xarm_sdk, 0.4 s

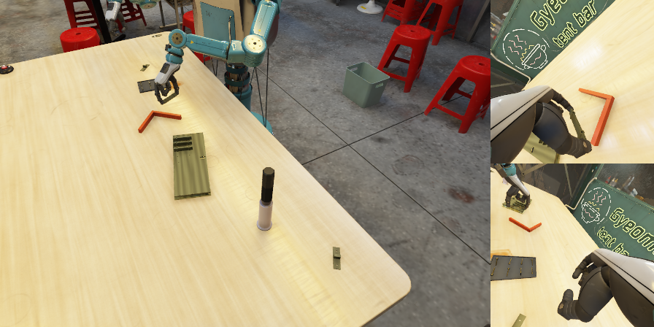R 446 -334 192, -5 17 -98, 97 26 0, 15, tips 17 26 106, 17 68 107, 6 44 74. L 591 109 108, -6 9 -99, -100 5 6, 43, tips 15 -8 125, 15 -86 126, 7 -45 63. Base. Camera 1304 1002 833, -57 -41 -71, -59 81 1
right.set_servo_cartesian([446.5, -334.0, 192.4, -180.0, -10.2, 104.9])
right.set_gripper_position(131)
right.move_thumb(17.4, 26.0, 105.9)
right.move_index(17.3, 67.9, 107.5)
right.move_middle(6.5, 43.7, 74.3)
left.set_servo_cartesian([591.4, 109.2, 107.6, 176.5, 5.0, -93.2])
left.set_gripper_position(379)
left.move_thumb(15.4, -7.8, 124.6)
left.move_index(15.3, -86.1, 125.5)
left.move_middle(6.7, -45.1, 62.9)
base.move(0.0, 0.0, 0.0)

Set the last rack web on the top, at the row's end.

right.set_servo_cartesian([446.8, -332.1, 192.9, -179.9, -10.1, 104.9])
right.move_thumb(17.4, 25.8, 105.9)
right.move_index(17.0, 68.0, 107.7)
right.move_middle(6.5, 43.8, 73.6)
left.set_servo_cartesian([591.9, 111.1, 107.1, 176.5, 4.9, -93.1])
left.set_gripper_position(247)
left.move_thumb(16.0, -17.4, 124.4)
left.move_index(15.9, -76.4, 125.4)
left.move_middle(6.7, -44.7, 62.8)
base.move(17.5, 74.1, -5.5)
